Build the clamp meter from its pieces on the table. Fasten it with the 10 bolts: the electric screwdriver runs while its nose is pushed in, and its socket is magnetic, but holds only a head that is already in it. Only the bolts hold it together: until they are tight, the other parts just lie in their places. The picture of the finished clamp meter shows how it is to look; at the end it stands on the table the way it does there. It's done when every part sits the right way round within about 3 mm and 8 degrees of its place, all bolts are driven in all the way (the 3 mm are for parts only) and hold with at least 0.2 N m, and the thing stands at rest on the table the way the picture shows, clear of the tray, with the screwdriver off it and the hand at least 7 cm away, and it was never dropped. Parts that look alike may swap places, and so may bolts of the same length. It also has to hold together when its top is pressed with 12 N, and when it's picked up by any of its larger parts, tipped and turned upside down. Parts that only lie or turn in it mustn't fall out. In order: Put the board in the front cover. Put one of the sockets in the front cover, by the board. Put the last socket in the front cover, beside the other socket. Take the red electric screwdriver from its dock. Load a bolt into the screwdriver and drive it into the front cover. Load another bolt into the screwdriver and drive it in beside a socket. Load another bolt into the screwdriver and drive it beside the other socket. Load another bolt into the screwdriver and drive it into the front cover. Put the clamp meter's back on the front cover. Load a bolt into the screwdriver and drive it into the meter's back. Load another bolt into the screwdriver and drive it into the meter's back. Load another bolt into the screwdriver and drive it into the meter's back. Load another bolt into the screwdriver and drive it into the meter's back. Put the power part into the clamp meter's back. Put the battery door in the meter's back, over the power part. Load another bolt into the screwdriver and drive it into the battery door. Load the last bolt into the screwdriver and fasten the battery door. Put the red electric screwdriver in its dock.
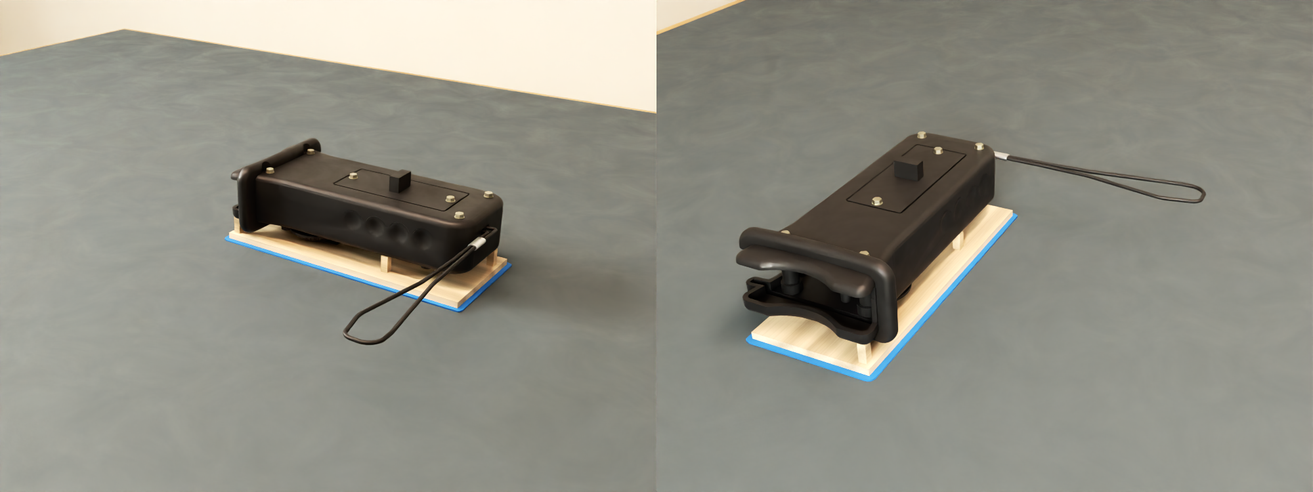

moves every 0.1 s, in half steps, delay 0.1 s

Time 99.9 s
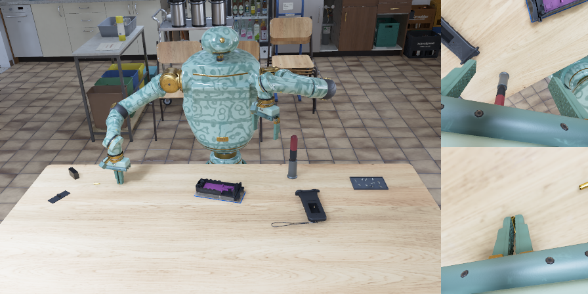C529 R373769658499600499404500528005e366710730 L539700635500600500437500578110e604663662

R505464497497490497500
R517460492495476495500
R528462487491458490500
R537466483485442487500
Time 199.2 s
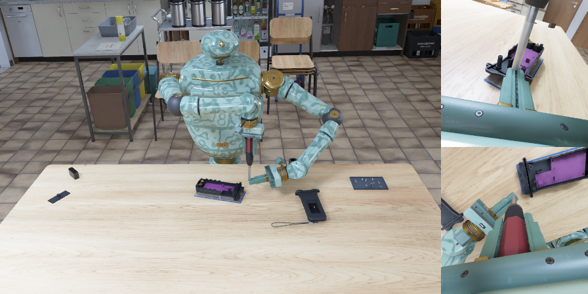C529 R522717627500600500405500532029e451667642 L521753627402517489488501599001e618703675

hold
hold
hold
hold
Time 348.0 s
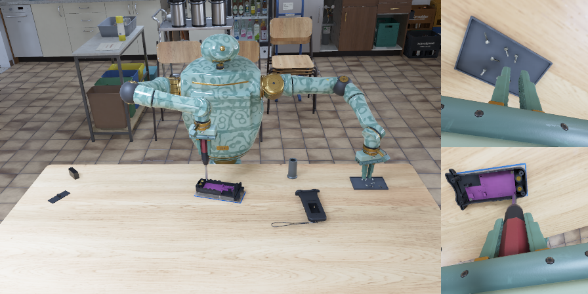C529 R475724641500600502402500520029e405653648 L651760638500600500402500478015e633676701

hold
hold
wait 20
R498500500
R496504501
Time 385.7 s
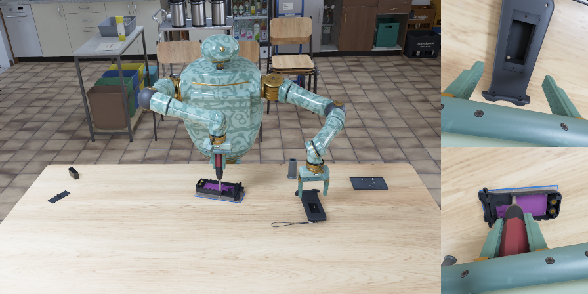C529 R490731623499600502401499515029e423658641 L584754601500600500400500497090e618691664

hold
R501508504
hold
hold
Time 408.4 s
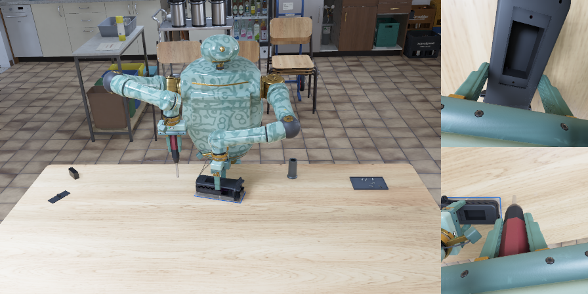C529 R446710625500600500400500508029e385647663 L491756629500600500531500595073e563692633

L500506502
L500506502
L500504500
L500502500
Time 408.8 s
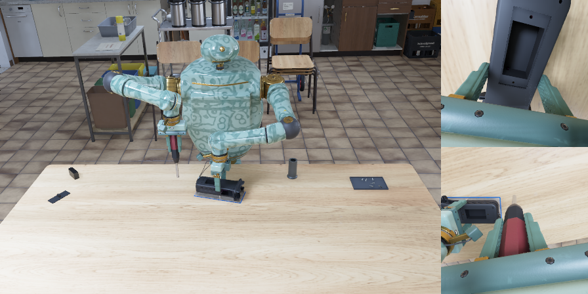C529 R446710625500600500400500508029e385647663 L491758629499600500531500595073e563693633

L500502502
hold
hold
hold
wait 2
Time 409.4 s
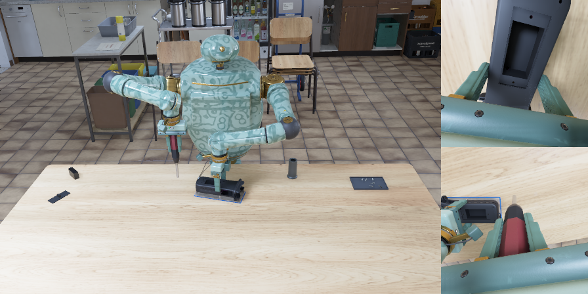C529 R446710625500600500400500508029e385647663 L491758629499600500531500595073e562693633

hold
L502502501500500500514
L502502501500500500509
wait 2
L500500500
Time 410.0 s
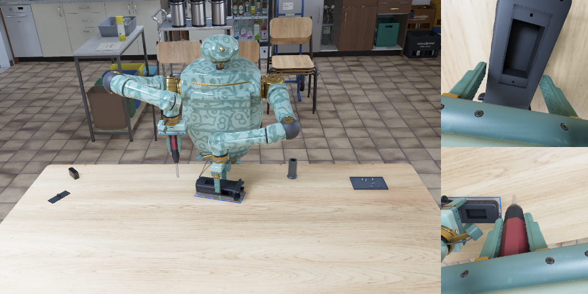C529 R446710625500600500400500508029e385647663 L491759629500600500531500595082e563693633

L500504498
L500510500
L499512502
L499508502
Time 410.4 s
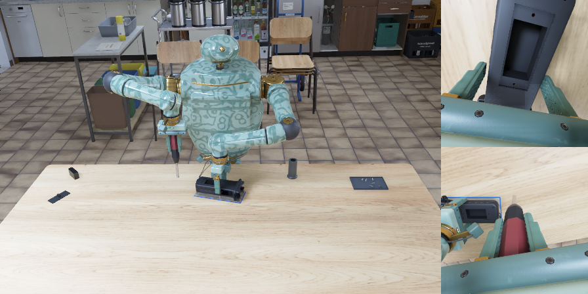C529 R446710625500600500400500508029e385647663 L491761629500600500531500595082e562694633

hold
hold
L500498500500500500460
L500498500500500500460
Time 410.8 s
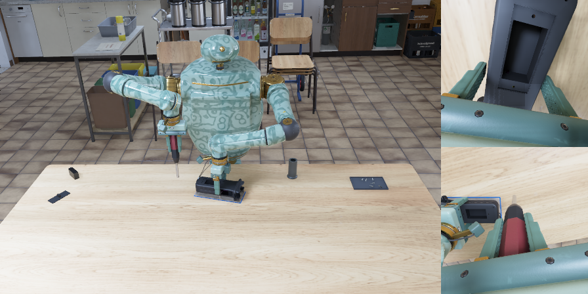C529 R446710625500600500400500508029e385647663 L491761629500600500531500595073e562694633

L500498502500500500460
L500498502500500500490
L500498502500500500490
L500498502500500500490
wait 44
L500498502500500500515
hold
hold
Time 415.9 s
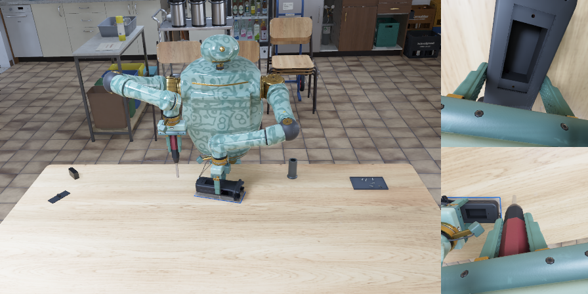C529 R446710625500600500400500508029e385647663 L491761629500600500531500595088e562694633

hold
hold
hold
hold
L500500502
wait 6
L500496500
L500492500
L500480502
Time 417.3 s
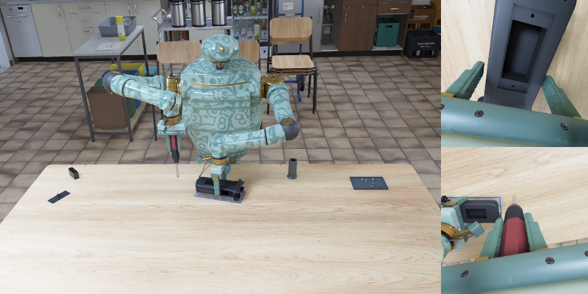C529 R446710625500600500400500508029e385647663 L491761629500600500531500595088e562694633

L501462504
R502496501 L505448505500498500500
R509494502 L513442503500494500500
R524488504 L533450502500484500460
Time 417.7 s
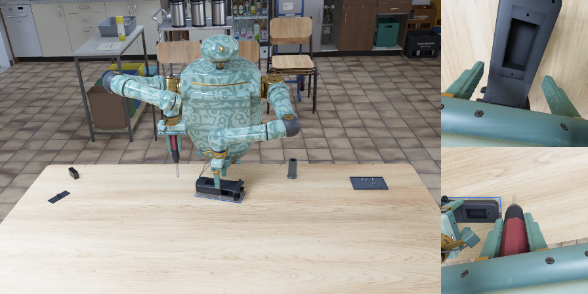C529 R446710625500600500400500508029e385647663 L492752630499600500530500596088e563690632

R543480506 L561466506500472500460
R563474505 L584480508500462500460
R581470505502500500500 L598490507501456498462
R592470506 L606496505501452498500e598510540
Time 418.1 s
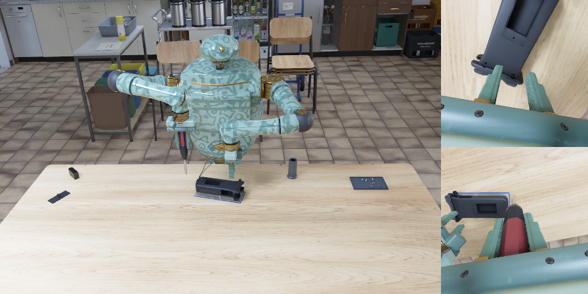C529 R457706625500600500400500508029e391645659 L506745631499600500507501600022e576686634

R595468510 L609498506500450500500
R598468513 L611498508500450500500
R598472513500500500500 L606496505501450498500
R600478512 L606500503501450498500
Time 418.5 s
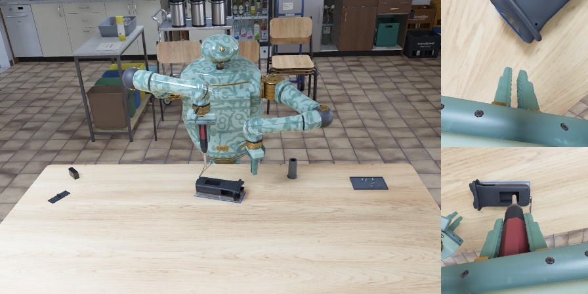C529 R481699628500600501400500508029e413640651 L533744631500600500464500593010e604687649

R599484511 L604504503500452500500
R591490511501500498500 L604508505500452500500
R574494509 L604510505501452498500
R552498504 L604510505501452498500
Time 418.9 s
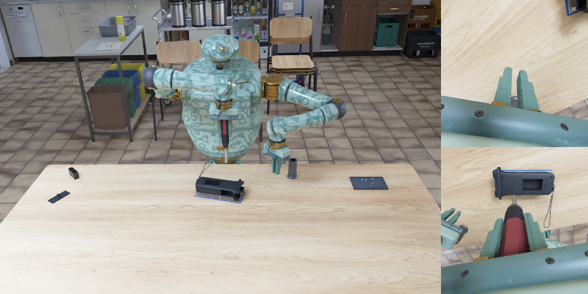C529 R501697629500600503400500508029e431639648 L557746632499600500432500574010e620686666

R531498501 L607508507500450498500
R515496501 L607508509500450498500
L606508511500452500500
L608508511500452500500
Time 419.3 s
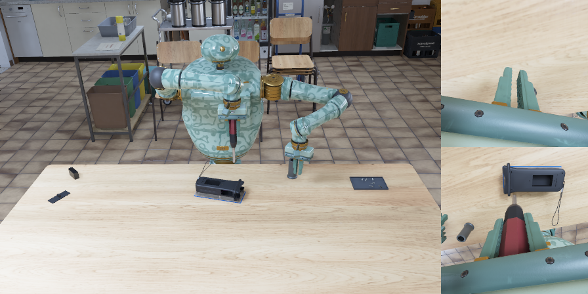C529 R506697629501600502400500508029e436640648 L580748633499600500410499543010e629682685

R498498500 L607506509500452498500
L607508507500452498500
L607510507500452498500
L609510506500452500500
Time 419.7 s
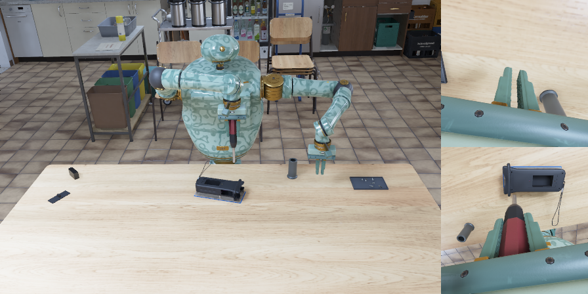C529 R506697629501600502400500508029e436640648 L604750634500600500400500507010e633678699

L607512507500452500500
L608516504500450498500
L608520504500450498500
L606520503500450498500
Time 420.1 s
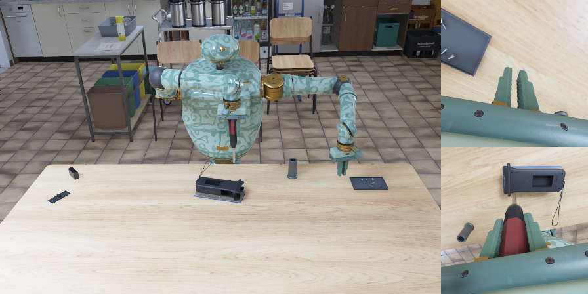C529 R506697629501600502400500508029e436640648 L628754635499600500405499469010e633676704

L601520502500452498500
L594520504500454498500
L581518505500460498500
L563514505500470498500
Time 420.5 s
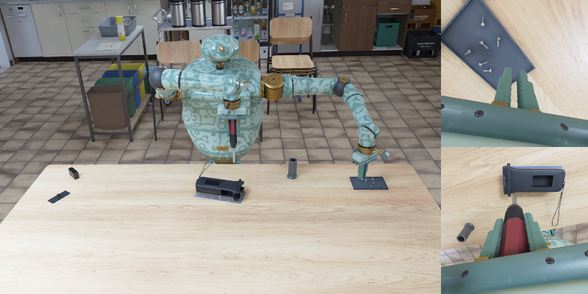C529 R506697629501600502400500508029e436640648 L649759636500600500421500438010e633678701

L538508503500484498500
L516502500500492500500
L506500501
hold
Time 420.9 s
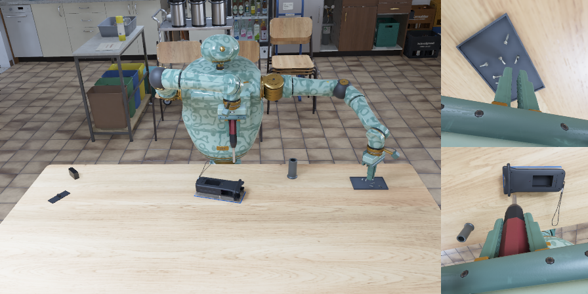C529 R506697629501600502400500508029e436640648 L655760636499600500427500431010e633679699

hold
hold
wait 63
L500504498500502498500
L500512498500504498500
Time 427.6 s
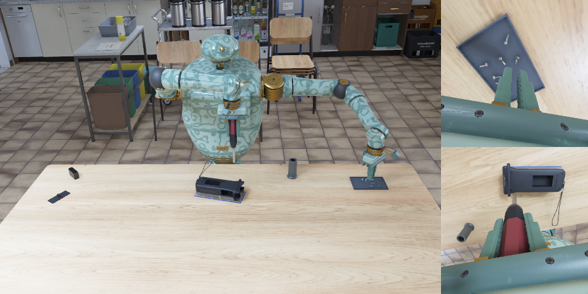C529 R506697629501600502400500508029e436640648 L655760636500600500427500432010e633679699

L502524500500504500500
L504532499500504500500
L502532500500504500500
L499522502
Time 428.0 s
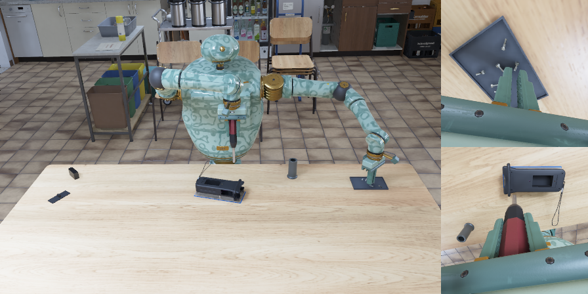C529 R506697629501600502400500508029e436640648 L655767635500600500425500434010e632681696

L498512500
L500506500
L500502500
hold
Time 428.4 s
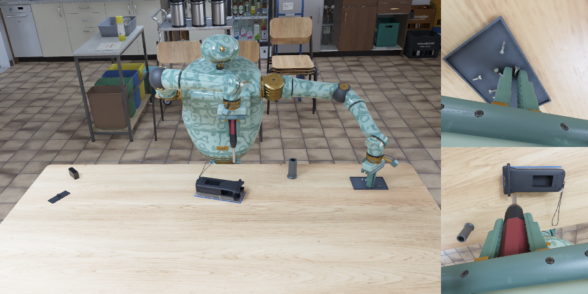C529 R506697629501600502400500508029e436640648 L655769635500600500425500434010e632682696

L498498500500500500490
hold
hold
hold
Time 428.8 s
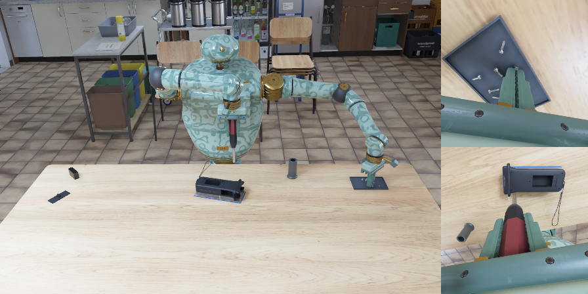C529 R506697629501600502400500508029e436640648 L655769635500600500425500434002e632682696

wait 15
L500496502
L500490502
L494474499500502500500
L485458499501508504500
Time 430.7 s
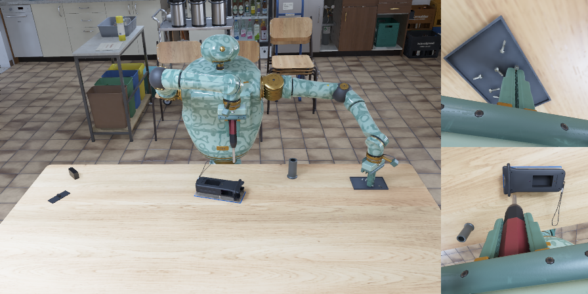C529 R506697629501600502400500508029e436640648 L655767635500600500424500435002e632681697

L465456498502520510500
L442462498502534518500
L415470496502546526500
L393476493502556533500
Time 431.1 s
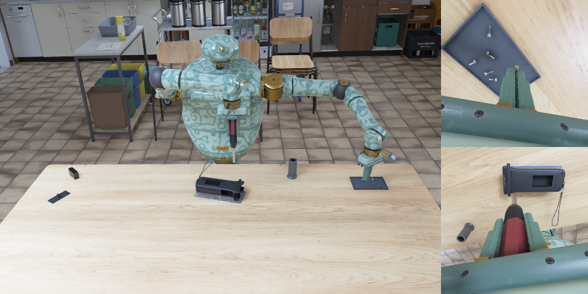C529 R506697629500600502400500508029e436640648 L645759635491600502413493450002e633679699

L383478492499560537500
L381482492495560540500
L379484495492560541500
L379486495488560542500
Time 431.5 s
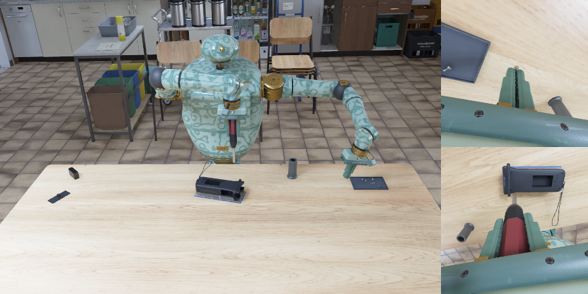C529 R506697629500600502400500508029e436640648 L620754633467594510406468493002e632680696

L382488496484558543500
L382492498480556544500
L384494496476554545500
L385494491473550548500
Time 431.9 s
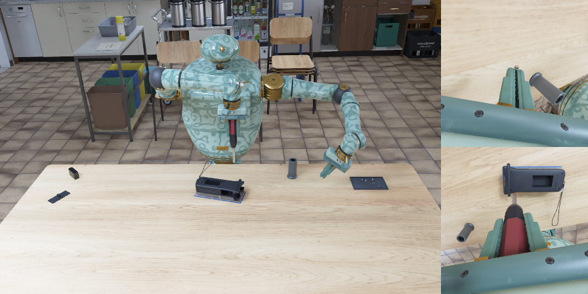C529 R506697629501600502400500508029e436640648 L595752633445582518427443537002e630684690

L384494489469546549500e486522460
L382494490465544550500
R502500501 L382496490462542548500
R508504500 L385500493461538549500
